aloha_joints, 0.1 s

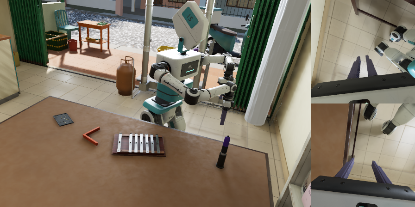R joints 78 6 -80 80 -104 96 -133, 460 28 865, 0 0 -100, -44 90 0, 70. L joints 80 74 -77 136 -90 95 24, 315 282 908, 0 0 -100, -60 -80 0, 21. Torso joints 332. Base. Camera 1034 -1393 1703, -57 68 -46, 73 68 9
[1.403, 1.291, -1.349, 2.365, -1.563, 1.650, 0.423, 0.16, 1.357, 0.097, -1.397, 1.402, -1.807, 1.682, -2.327, 0.55, 0.332, 0.000, 0.000, 0.000]

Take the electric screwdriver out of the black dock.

[1.403, 1.273, -1.349, 2.356, -1.565, 1.652, 0.423, 0.16, 1.354, 0.114, -1.394, 1.417, -1.806, 1.681, -2.319, 0.55, 0.332, 0.000, 0.000, 0.109]
